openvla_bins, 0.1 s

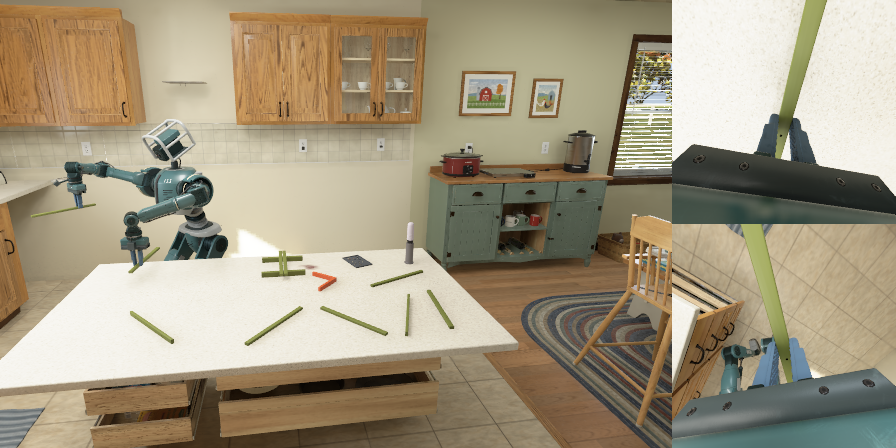R -1398 -101 2275, -1 96 29, -81 -18 56, 17. L -904 179 1909, 0 96 29, 100 0 1, 17. Base. Camera 1568, 0 -96 -29

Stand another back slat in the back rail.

128 128 128 128 128 128 0 129 122 129 128 157 137 0 128 128 128
